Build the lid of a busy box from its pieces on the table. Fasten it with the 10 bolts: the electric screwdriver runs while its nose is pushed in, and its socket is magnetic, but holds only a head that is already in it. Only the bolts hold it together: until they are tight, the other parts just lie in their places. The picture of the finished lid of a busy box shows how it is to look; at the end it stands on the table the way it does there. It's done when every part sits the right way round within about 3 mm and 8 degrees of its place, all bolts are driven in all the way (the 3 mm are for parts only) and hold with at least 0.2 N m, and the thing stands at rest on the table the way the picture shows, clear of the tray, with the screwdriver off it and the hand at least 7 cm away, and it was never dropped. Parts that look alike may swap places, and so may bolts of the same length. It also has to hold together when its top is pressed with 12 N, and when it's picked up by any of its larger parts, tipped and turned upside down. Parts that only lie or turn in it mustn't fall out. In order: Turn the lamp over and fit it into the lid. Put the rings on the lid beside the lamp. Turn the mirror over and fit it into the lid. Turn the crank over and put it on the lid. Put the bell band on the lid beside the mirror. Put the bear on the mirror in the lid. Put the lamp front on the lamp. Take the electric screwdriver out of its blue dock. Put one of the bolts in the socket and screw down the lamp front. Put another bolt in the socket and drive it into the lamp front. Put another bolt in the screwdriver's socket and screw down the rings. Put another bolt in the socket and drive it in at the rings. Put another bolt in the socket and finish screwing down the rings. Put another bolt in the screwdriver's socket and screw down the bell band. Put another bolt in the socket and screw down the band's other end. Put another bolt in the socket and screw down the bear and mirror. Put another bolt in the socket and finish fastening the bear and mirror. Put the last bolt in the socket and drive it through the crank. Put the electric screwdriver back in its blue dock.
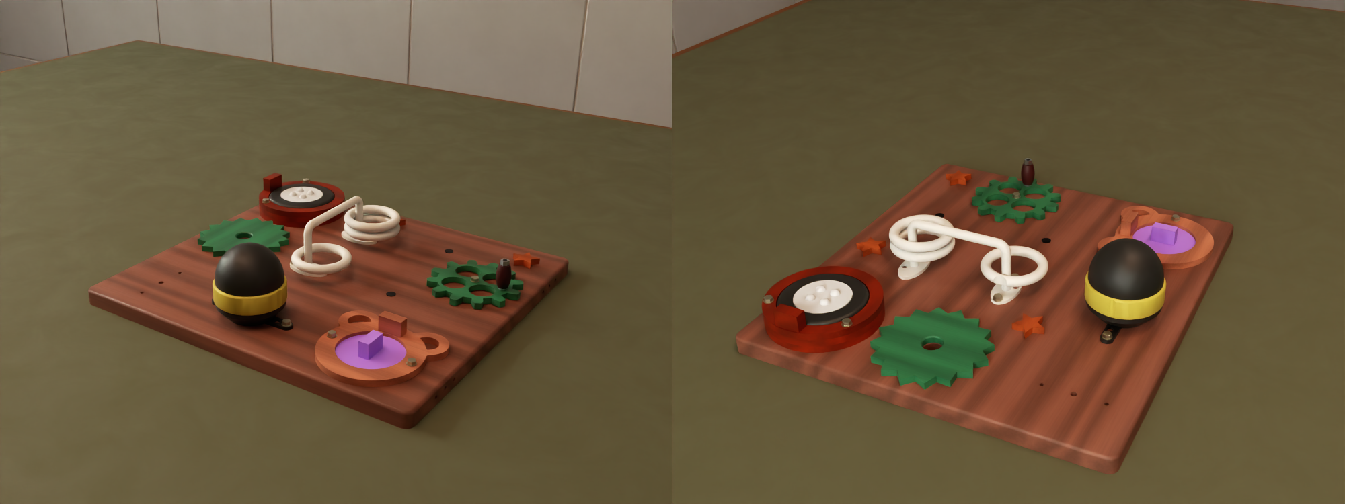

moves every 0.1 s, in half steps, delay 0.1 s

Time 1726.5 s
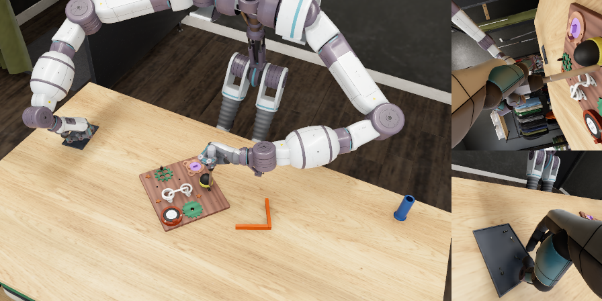C547 R367842581499599516592494538003t524541633i527575635m508554593e374738649 L490804512418533454552513416000t584382598i531458581m507456571e655765541

hold
hold
hold
hold
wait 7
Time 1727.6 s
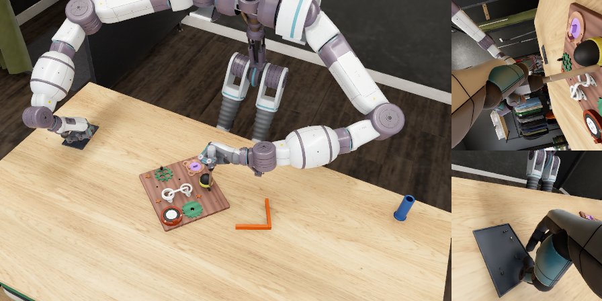C547 R367842581499599516592494538003t524541633i527575635m508554593e374738649 L490804512418533454552513416000t584382598i531458581m507456571e655765541

hold
hold
hold
hold
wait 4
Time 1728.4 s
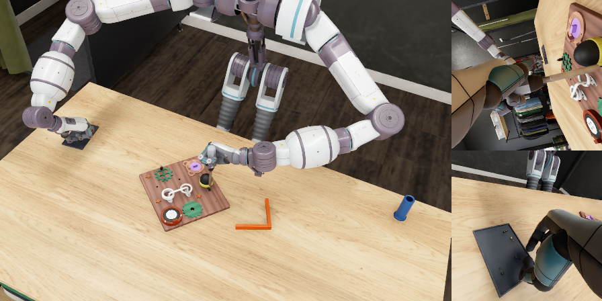C547 R367842581499599516592494538003t524541633i527575635m508554593e374738649 L490804512418533454552513416000t584382598i531458581m507456571e655765541

hold
hold
hold
hold
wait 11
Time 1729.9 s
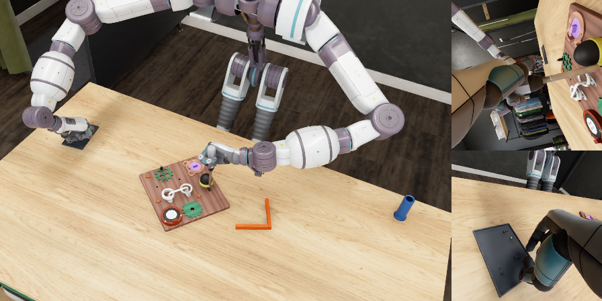C547 R367842581499599516592494538003t524541633i527575635m508554593e374738649 L490804512418533454552513416000t584382598i531458581m507456571e655765541

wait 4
R500500502
R498504504 L500502500504500500500
R496510508 L502504498
R494518512 L502510498504500500500
